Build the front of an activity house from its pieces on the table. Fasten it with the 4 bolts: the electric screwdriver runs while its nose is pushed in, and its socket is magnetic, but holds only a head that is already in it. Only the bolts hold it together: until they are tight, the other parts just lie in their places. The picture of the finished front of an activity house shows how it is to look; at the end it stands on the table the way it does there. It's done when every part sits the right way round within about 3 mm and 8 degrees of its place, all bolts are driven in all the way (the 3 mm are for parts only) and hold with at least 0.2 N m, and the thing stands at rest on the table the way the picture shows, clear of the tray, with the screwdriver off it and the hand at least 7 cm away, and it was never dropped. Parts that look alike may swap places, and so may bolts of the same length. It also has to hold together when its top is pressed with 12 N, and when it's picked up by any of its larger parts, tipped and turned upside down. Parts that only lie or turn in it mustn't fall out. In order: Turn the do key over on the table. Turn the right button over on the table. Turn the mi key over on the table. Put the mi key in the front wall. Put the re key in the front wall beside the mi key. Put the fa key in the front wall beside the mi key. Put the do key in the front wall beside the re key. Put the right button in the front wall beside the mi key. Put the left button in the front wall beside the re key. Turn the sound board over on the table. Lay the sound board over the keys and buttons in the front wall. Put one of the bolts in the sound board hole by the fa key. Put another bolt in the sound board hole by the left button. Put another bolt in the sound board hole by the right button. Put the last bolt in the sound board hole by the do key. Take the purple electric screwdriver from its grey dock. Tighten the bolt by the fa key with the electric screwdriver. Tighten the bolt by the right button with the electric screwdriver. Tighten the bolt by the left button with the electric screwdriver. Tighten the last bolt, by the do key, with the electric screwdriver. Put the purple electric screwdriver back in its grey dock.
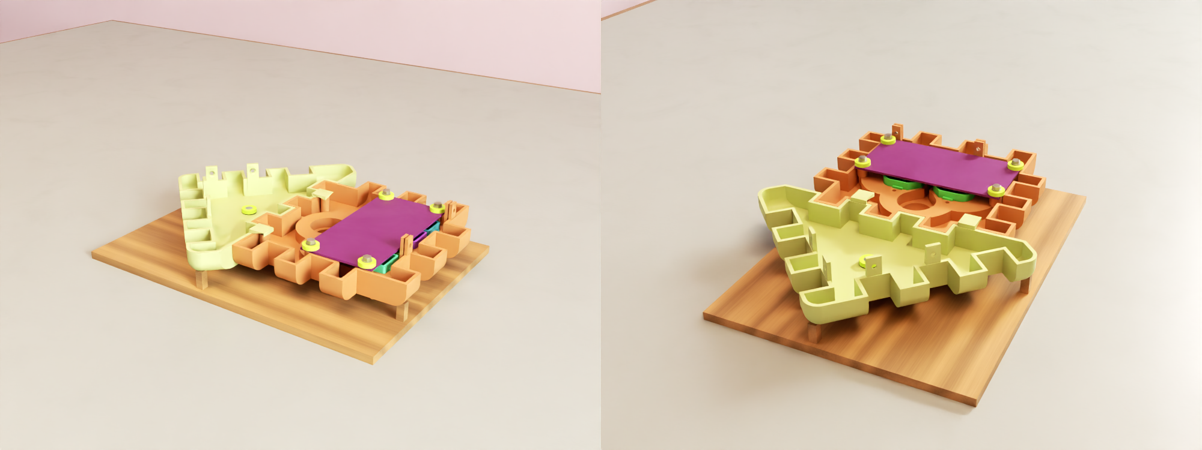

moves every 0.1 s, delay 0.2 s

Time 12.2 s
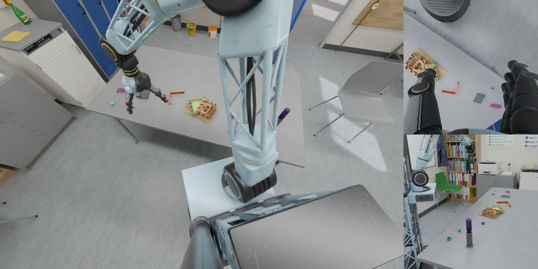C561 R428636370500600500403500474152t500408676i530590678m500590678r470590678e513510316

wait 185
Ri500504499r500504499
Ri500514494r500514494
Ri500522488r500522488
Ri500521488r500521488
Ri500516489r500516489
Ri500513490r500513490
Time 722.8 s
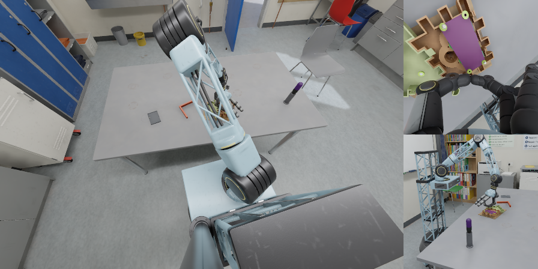C561 R544704411527594480578466447000t500488658i530619662m500509660r470615664e483553360

hold
R500500500
hold
hold
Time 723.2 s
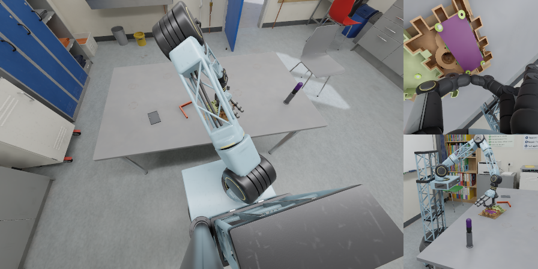C561 R544705411528594480577465447000t500488658i530619662m500509660r470615664e482554360

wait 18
R501502499
R501504499
hold
R500501500
hold
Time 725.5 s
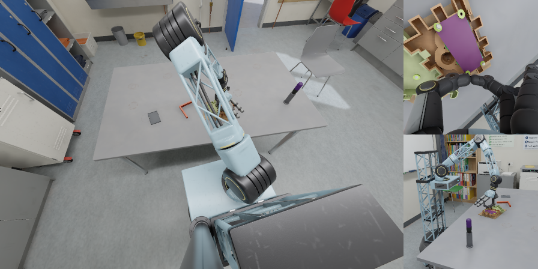C561 R544706411528594480577465447000t500488658i530619662m500509660r470615664e482554360

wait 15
R501501499
hold
hold
hold
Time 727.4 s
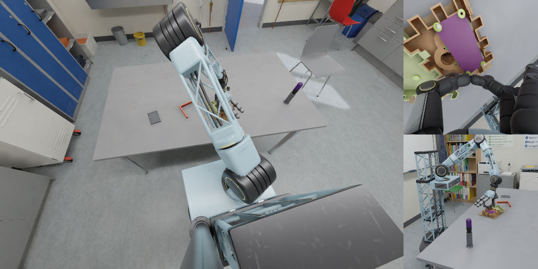C561 R545706410528594480577465447000t500488658i530619662m500509660r470615664e482555361

hold
hold
hold
hold
hold
hold
hold
hold
hold
hold
hold
hold
hold
hold
hold
R500499500
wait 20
R500502500
R500504500
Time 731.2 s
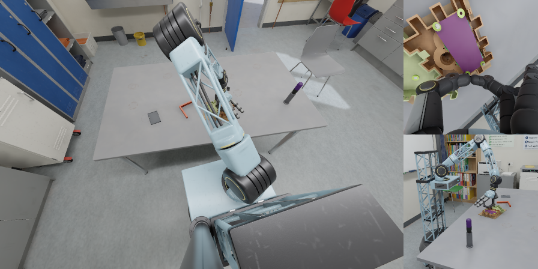C561 R544706410528594480577465447000t500488658i530619662m500509660r470615664e482554360

hold
hold
hold
hold
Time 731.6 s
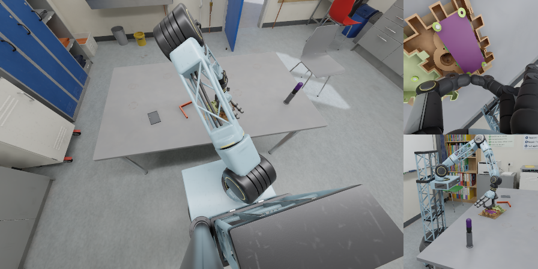C561 R544707410528594480577465447000t500488658i530619662m500509660r470615664e482555361

hold
hold
hold
hold
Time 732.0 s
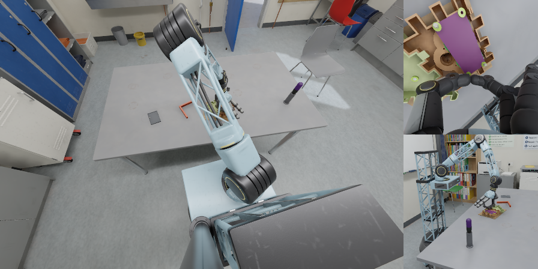C561 R544707410528594480577465447000t500488658i530619662m500509660r470615664e482555361

hold
hold
hold
hold
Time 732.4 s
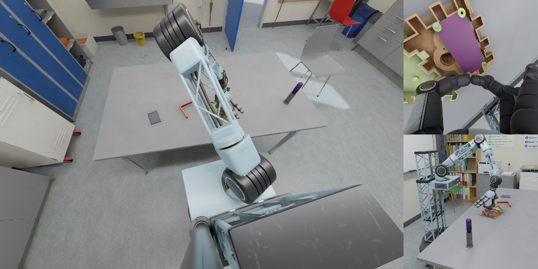C561 R544707410528594480577465447000t500488658i530619662m500509660r470615664e482555361

hold
hold
hold
hold
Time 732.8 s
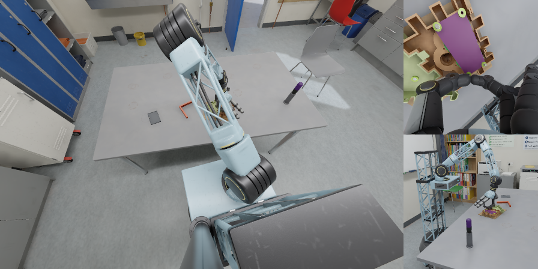C561 R544707410528594480577465447000t500488658i530619662m500509660r470615664e482555361

hold
hold
hold
hold
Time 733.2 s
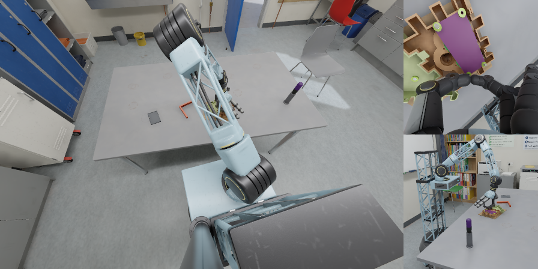C561 R544707410528594480577465447000t500488658i530619662m500509660r470615664e482555361

R500501500
R499502500
hold
hold
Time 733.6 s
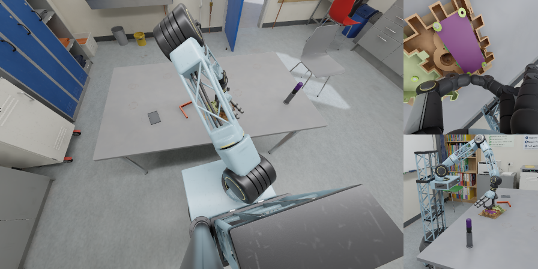C561 R544707410528594480577465447000t500488658i530619662m500509660r470615664e482555361

R500500499
hold
Rt500501500m500499500
Rt500499500m500501500
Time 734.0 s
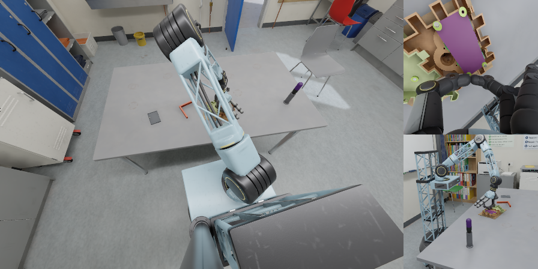C561 R544708410528594480577465447000t500488658i530619662m500509660r470615664e482555361

Rm500502500
Rt500498500m500502500
Rt500495500i500503498m500505500r500504497
Rt500495500i500504496m500505500r500507495
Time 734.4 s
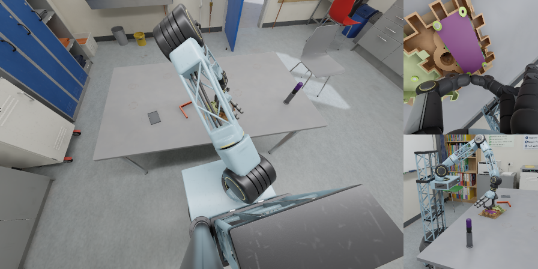C561 R544708410528594480577465447000t500487658i530619662m500510660r470615664e482555361

Ri500504496r500507494
Ri500504496r500505496
Ri500505496r500502498
Rm500501500r500505496
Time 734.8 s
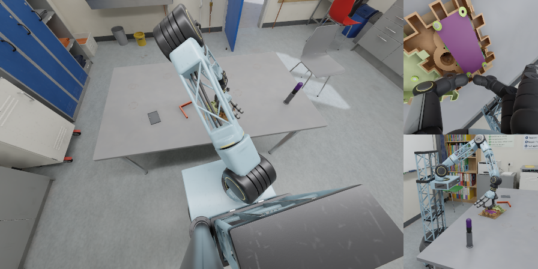C561 R544708410528594480577465447009t500483658i530619662m500515660r470621660e482555361

Ri500505496
Rr500503497
R500498500
R500496501
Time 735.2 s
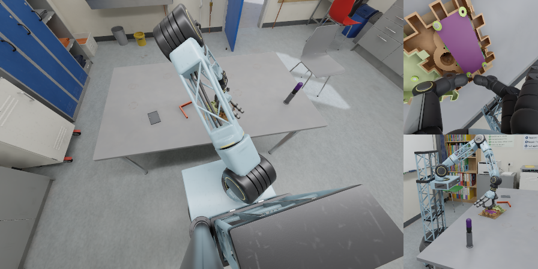C561 R544708410528594480577465447010t500483658i530624658m500515660r470625657e482555361

R500492501i500502498
R500489500
R499487498
R498487496
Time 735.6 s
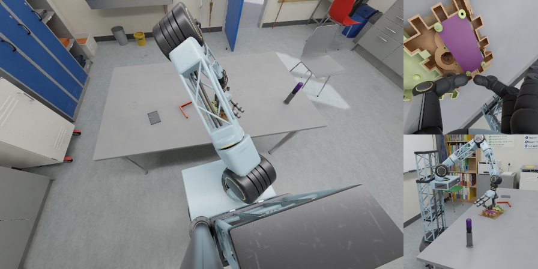C561 R544704410528594480577465447010t500483658i530623659m500516660r470625657e482553360

R498492497
hold
hold
hold
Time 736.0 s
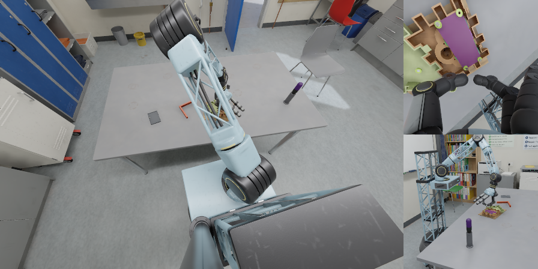C561 R543701409528594480577465447010t500483658i530623659m500516660r470625657e482551357

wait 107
Rt500501500i500502498m500499500
R498500501500498501500m500497499r500499501
R494500503499495502500t500504498i500499501m500492496r500495505
R487501506498489504500t500508496i500496504m500488493r500493506
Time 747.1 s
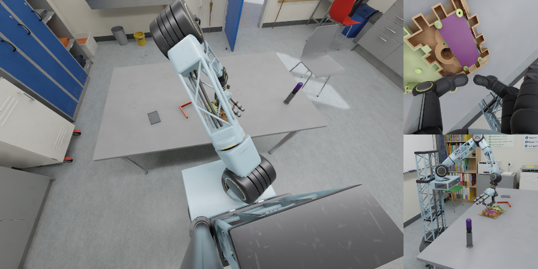C561 R543701410528594480578466448008t500483658i530622659m500515660r470625657e482551357

R480502509496482506500i500492506m500489494r500493506
R473502512495476508500t500499501i500504496m500505503r500503497
R468502515494472509500
R465501515494470510500t500497502m500506504
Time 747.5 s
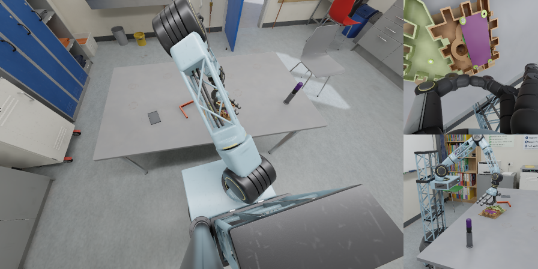C561 R535702413525595482591471471000t500487656i530617664m500507656r470619662e485549357

R463501513495470511500
R464501512495470511500
R464502511496470510500
R462501509496470510500
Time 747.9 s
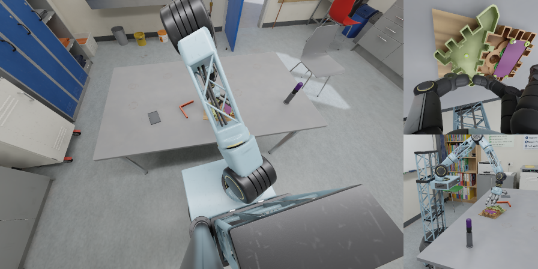C561 R519702420519597483597484518005t500485657i530624657m500513660r470624657e491546359

R461500507497470510500
R460501507498470510500
R460502506498470509500
R459503505498470509500
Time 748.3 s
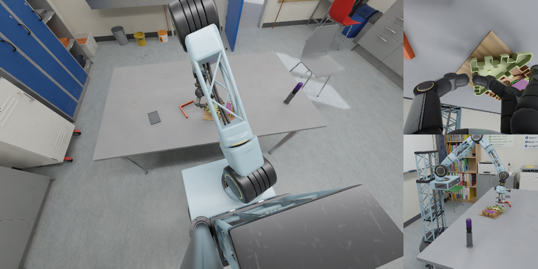C561 R502703424512598486580499561005t500485657i530624657m500513660r470624657e495545360

R458505504499470509500
R458506503499470509500
R456506501500469509500
R456505500501469509500
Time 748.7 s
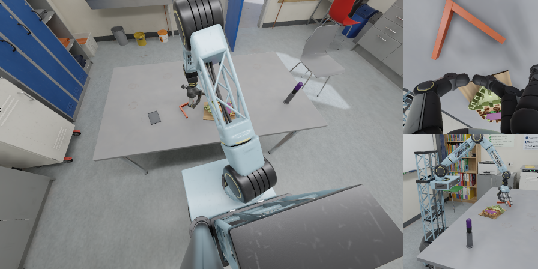C561 R483705425506599487543509590005t500485657i530624657m500513660r470624657e497547363

R457505498501470508500
R456504497501470508500
R456504495501469508500
R456503495502469508500
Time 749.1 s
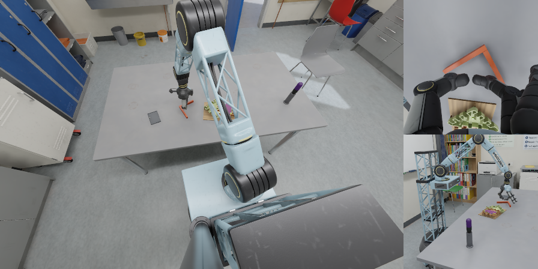C561 R464707425500599490496510599005t500485657i530624657m500513660r470624657e497550365

R456503495503470508500
R456504493504470508500
R457504491504469508500
R457504488504469507500
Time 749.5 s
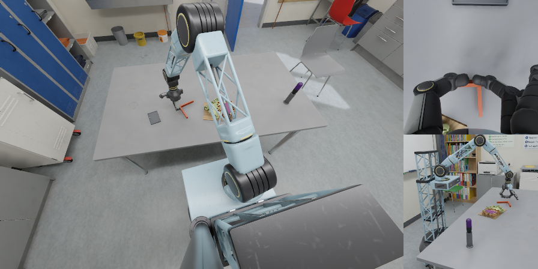C561 R444709423493599492450503586005t500485657i530624657m500513660r470624657e497554368

R456506487505470507500
R455507485506470507500
R456506483506469506500
R455505482507469506500
